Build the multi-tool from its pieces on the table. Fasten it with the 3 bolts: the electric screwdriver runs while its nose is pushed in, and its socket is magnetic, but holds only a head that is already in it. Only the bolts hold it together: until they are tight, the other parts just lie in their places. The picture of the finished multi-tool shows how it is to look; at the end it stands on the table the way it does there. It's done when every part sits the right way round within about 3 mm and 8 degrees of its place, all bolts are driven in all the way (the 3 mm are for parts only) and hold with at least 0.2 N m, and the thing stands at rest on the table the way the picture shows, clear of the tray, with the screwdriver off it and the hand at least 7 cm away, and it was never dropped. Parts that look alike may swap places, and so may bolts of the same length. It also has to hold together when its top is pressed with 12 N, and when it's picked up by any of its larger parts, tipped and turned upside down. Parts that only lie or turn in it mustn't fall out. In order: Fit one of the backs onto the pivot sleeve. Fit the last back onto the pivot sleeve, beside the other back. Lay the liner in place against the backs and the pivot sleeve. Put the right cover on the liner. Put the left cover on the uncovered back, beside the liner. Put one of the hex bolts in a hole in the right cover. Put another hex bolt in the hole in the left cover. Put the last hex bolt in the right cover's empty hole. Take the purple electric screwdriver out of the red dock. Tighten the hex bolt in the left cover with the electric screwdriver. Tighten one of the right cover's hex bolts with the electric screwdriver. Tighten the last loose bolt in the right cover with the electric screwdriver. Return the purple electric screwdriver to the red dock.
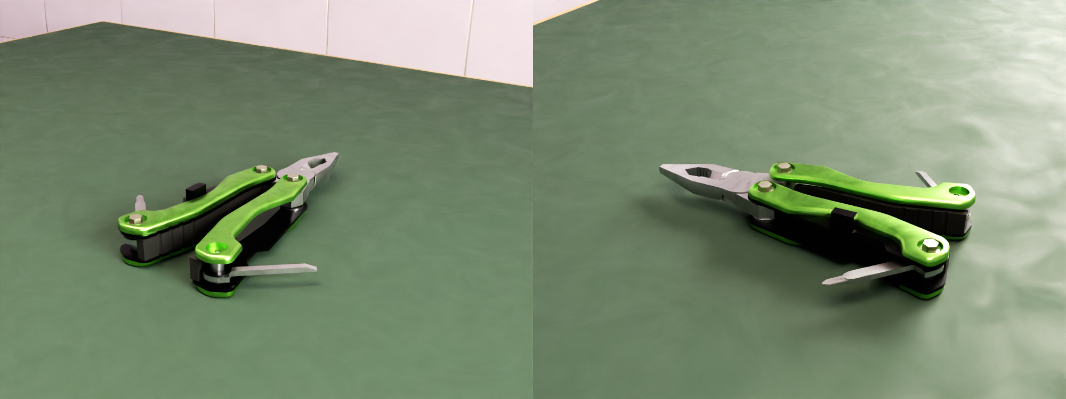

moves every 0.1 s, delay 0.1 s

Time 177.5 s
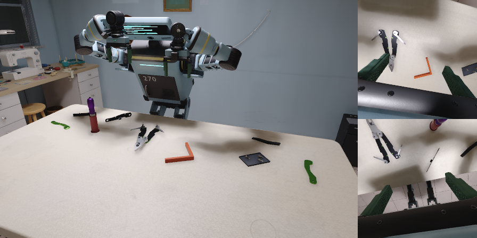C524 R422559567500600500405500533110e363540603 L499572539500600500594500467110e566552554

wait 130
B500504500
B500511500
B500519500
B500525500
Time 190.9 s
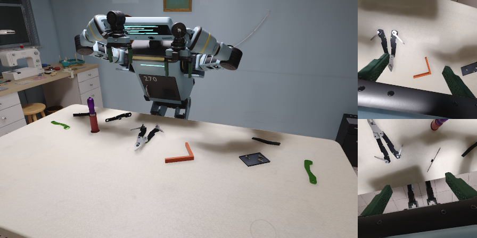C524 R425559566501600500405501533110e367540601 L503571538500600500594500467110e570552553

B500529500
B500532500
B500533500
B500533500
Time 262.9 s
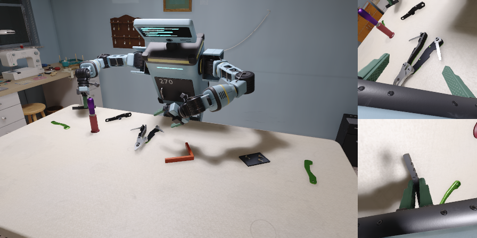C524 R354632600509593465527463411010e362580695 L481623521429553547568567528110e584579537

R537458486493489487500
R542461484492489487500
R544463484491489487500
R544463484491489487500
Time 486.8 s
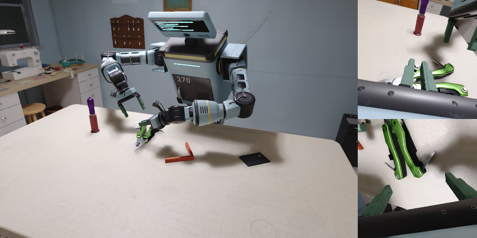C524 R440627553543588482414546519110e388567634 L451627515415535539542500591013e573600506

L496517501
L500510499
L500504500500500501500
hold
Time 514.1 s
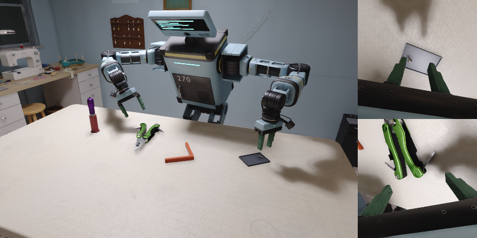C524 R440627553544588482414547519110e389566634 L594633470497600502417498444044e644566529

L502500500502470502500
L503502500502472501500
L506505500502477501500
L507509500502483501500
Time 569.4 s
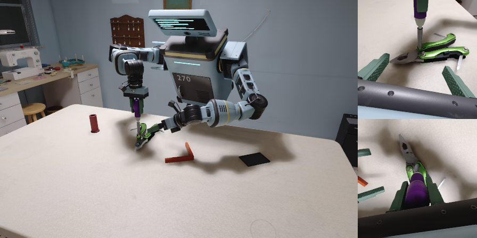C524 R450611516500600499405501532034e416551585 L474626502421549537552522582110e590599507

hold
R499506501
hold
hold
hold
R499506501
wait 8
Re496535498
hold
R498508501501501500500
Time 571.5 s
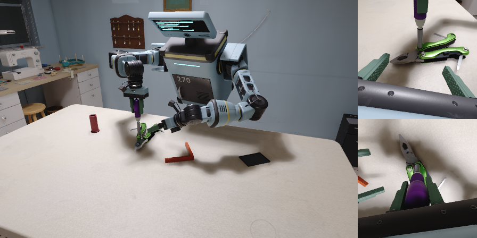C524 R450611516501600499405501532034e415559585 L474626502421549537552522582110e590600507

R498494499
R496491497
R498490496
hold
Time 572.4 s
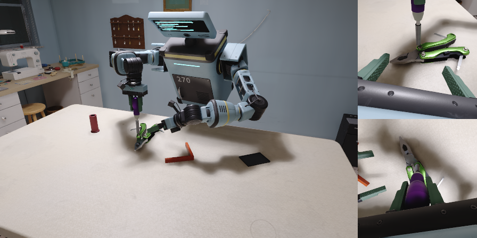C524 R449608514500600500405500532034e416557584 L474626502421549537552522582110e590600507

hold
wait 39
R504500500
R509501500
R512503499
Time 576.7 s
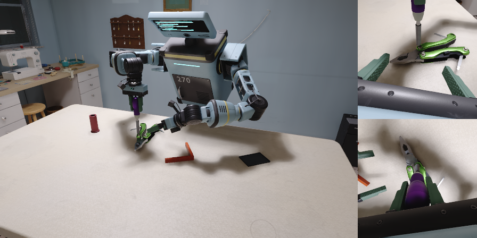C524 R451608514500600500405500532034e416557584 L474626502421549537553522582110e590600507

R511506499
R507507500
R502507500
R498504501
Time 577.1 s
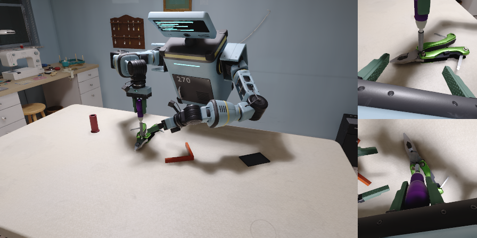C524 R454611514500600500405500532034e417559582 L474626502421549537552522582110e590600507

R497502501
R497499502
R497497502
R497493501
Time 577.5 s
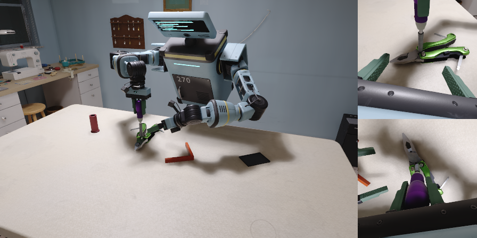C524 R452611515500600500405500532034e416559583 L474626502421549537552522582110e590600507

R498490500
R496490500
R491493500
R491496500
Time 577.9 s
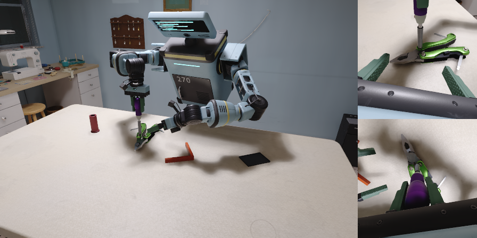C524 R450608515500600500405500532034e416557584 L474626502421549537552522582110e590600507

hold
hold
hold
R500499500
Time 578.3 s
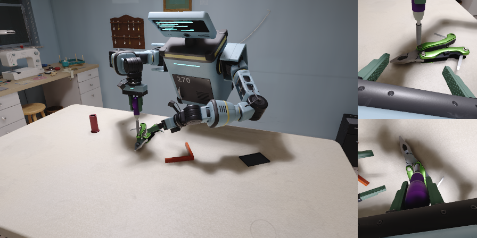C524 R449608515500600500405500532034e415557584 L474626502421549537552522582110e590600507

hold
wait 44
R501500502
R503503504
R503506504
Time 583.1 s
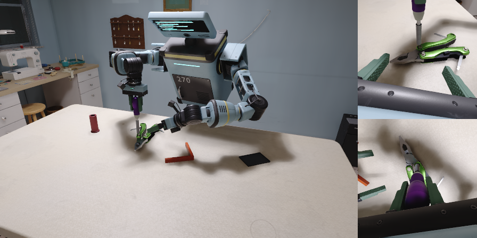C524 R449608515500600500405500532034e415558585 L474626502421549537552522582110e590600507

R502508502
R500507500
R500507500
R500507500
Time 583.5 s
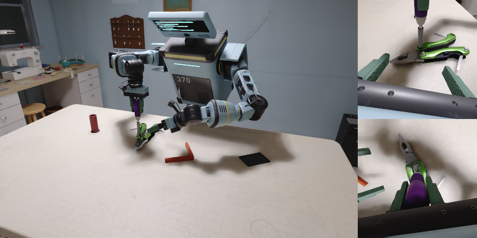C524 R450610516500600499405500532034e415559585 L474626502421549537552522582110e590600507

hold
hold
hold
R501505500
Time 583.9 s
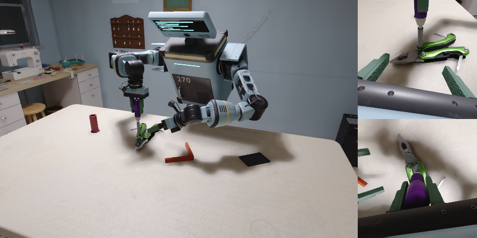C524 R450611516500600499405500532034e415559585 L474626502421549537552522582110e590600507

hold
hold
R500505500
R500506500
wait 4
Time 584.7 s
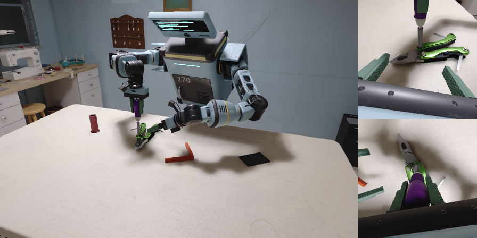C524 R450611516499600499405500532034e415559585 L474626502421549537552522582110e590600507

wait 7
Re499521499
hold
hold
hold
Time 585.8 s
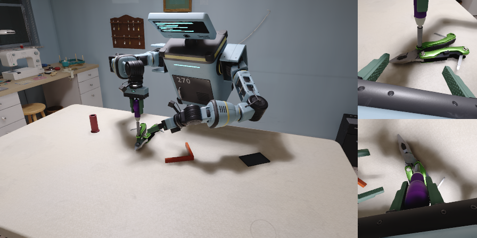C524 R450611516499600499405499532034e415564584 L474626502421549537552522582110e590601506

hold
R501505500
R501501500
R501496500
R500493497
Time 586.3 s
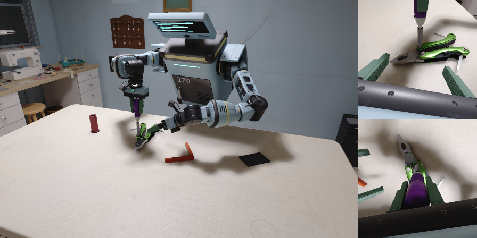C524 R450610516499600500405499532034e415563584 L474626502421549537552522582110e590601506

R497491495
R497492497
hold
R500498500
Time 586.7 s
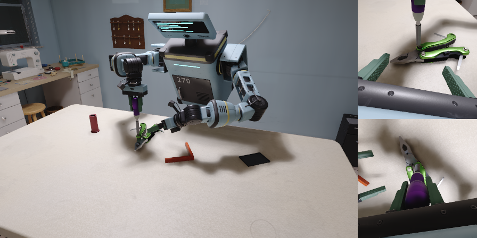C524 R449608515500600500405500532034e415562584 L474626502421549537552522582110e590601506

hold
hold
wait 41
R498500501
R494500504
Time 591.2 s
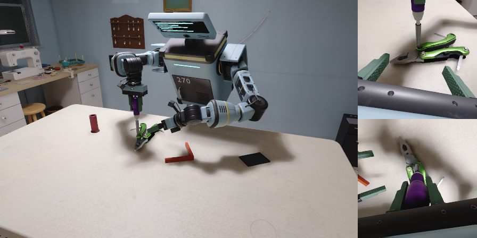C524 R449608514500600500405500532034e415562584 L474626502421549537552522582110e590601506

R490502506
R490505506
R493508505
R498507503
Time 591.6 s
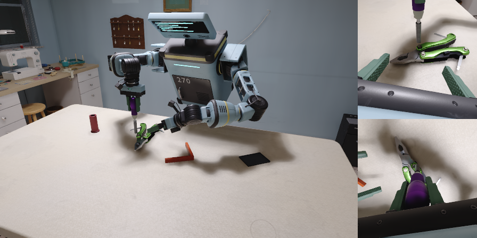C524 R445610517500600500405500532034e412563587 L474626502421549537552522582110e590601506

R502505500
R504502499
R504500499
R504498499
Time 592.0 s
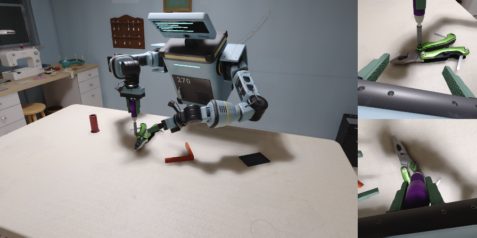C524 R446612517500600500405500532034e413564586 L474626502421549537552522582110e590601506

R504495499
R502491499
R502488498
R506490495
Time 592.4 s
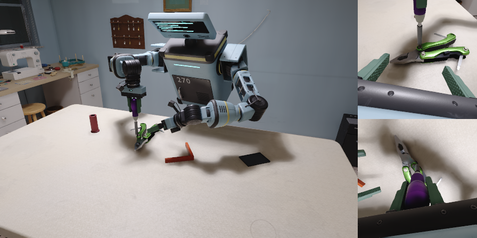C524 R447609516500600500405500532034e414562586 L474626502421549537552522582110e590601506

R507494494
R504498496
R501499499
hold
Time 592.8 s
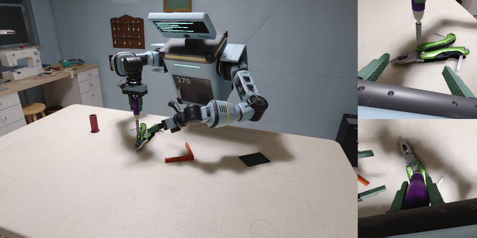C524 R449607514500600500405500532034e416562584 L474626502421549537552522582110e590601506

hold
hold
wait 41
R500500501
R501503504
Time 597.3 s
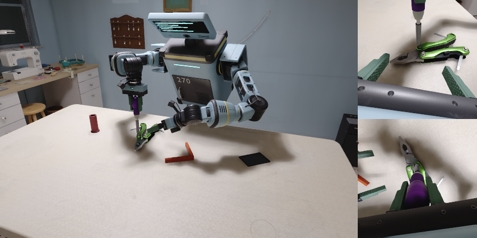C524 R449607515500600500405500532034e415562584 L474626502421549537552522582110e590601506

R501507505
R501509503
R500508500
R500507500
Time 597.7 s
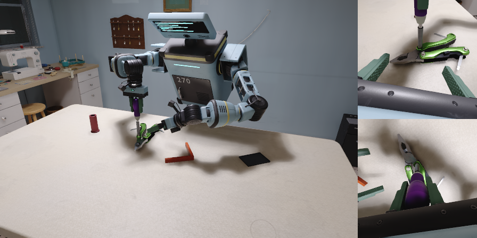C524 R449610516500600500405500532034e414563585 L474626502421549537552522582110e590601506

R500507500
hold
hold
R499505500
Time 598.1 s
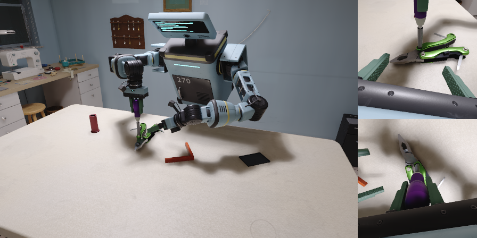C524 R449611516500600499405500532034e414564585 L474626502421549537552522582110e590601506

hold
R499503500
hold
R499504500
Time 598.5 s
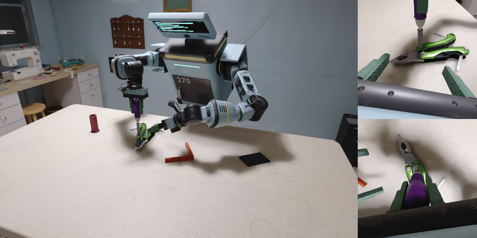C524 R449612516500600499405501532034e414564585 L474626502421549537552522582110e590601506

R499504500
R499505500
hold
hold
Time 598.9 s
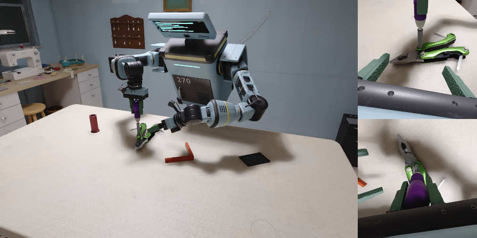C524 R449612516500600499405501532034e414565585 L474626502421549537552522582110e590601506

R499505500
hold
hold
R499505500
